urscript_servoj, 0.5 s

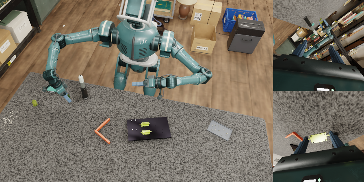R joints 88 65 -90 83 -71 82 63, 490 -357 143, 0 35 -94, -72 -64 -24, 71. L joints 67 58 -52 112 -50 57 84, 420 88 326, 1 -93 -36, 64 -27 72, 74. Torso joints 338. Base. Camera 1269 245 1359, -61 -11 -79, -22 97 3
servoj([1.5313, 1.1381, -1.5641, 1.4473, -1.2417, 1.4294, 1.0915]) # right
rq_move(90) # right
servoj([1.1671, 1.0059, -0.9121, 1.9544, -0.8655, 0.9982, 1.4639]) # left
rq_move(83) # left
set_torso([0.338])
set_base([0.000, 0.000, 0.0000])

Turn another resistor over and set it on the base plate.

servoj([1.4710, 1.1618, -1.3958, 1.6252, -0.9685, 1.3404, 0.6929]) # right
rq_move(96) # right
servoj([0.9665, 0.9020, -0.7486, 1.9820, -0.6960, 0.7900, 1.1532]) # left
rq_move(100) # left
